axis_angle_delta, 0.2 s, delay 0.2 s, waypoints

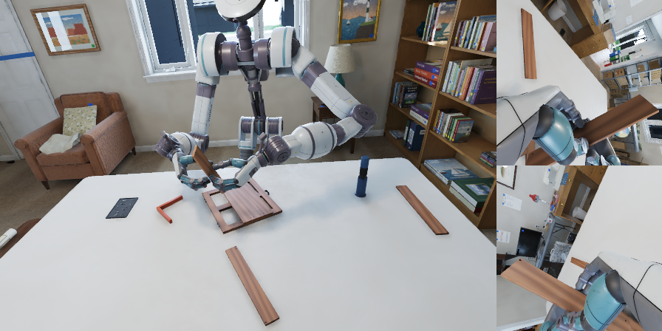R 673 -18 238, 0 100 0, 82 0 -57, 47, tips 21 24 153, 30 91 154, 6 91 154. L 672 22 237, 1 -100 -2, -82 -2 57, 25, tips 22 -39 152, 30 -81 154, 6 -87 154. Base. Camera 1489 433 760, -83 -28 -49, -28 96 -9

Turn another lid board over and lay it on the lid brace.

right position: 0.1 -2.1 0.0; rotation: -0.48 -0.07 0.88 0.4; gripper: 4.7; thumb: 0.0 0.0 0.0; index: 0.0 0.0 0.0; middle: 0.0 0.1 0.0
left position: -0.1 0.0 0.1; gripper: 1.0; thumb: 0.2 -2.4 -0.9; index: 0.0 1.5 -0.5; middle: 0.0 0.8 -0.3
base: 0.0 0.0 0.0
